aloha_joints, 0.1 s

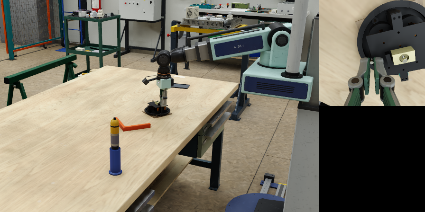R joints -18 77 36 36 -1 -77 -25, 540 158 826, 0 -2 -100, 69 -73 1, 5. Torso joints 685. Base. Camera -200 1900 1488, 38 -86 -34, -91 -41 2
[-0.320, 1.340, 0.036, 0.036, -0.017, -1.348, -0.435, 0.05, 0.685, 0.000, 0.000, 0.000]

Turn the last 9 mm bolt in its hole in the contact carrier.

[-0.324, 1.341, 0.040, 0.040, -0.023, -1.380, -0.431, 0.00, 0.685, 0.000, 0.000, 0.000]
